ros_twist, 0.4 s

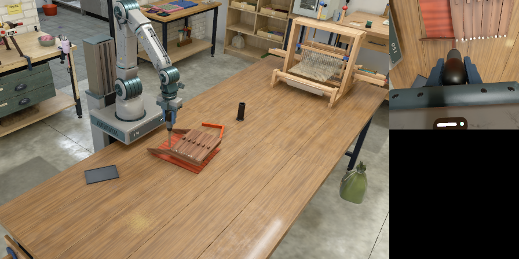R 367 -36 1002, 1 0 -100, 99 14 1, 34. Base. Camera 1274 -1060 1863, -50 67 -55, 78 62 4

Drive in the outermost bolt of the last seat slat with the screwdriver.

twist: {linear: {x: 0.020, y: -0.001, z: -0.005}, angular: {x: 0.01, y: 0.01, z: 0.00}}
gripper: {position: 0.024}
cmd_vel: {linear: {x: 0.000, y: 0.000}, angular: {z: 0.000}}
